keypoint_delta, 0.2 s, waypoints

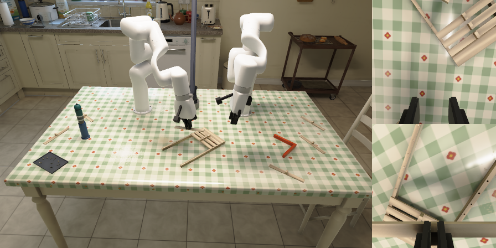R 15 745 1080, 17 98 -8, -88 19 44, 7. L 235 672 1034, -13 99 -1, -3 0 100, 33. Camera 891, 0 57 82, 100 -1 0

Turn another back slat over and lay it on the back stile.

R536514501466507506482500507 L536518477502501494515502504
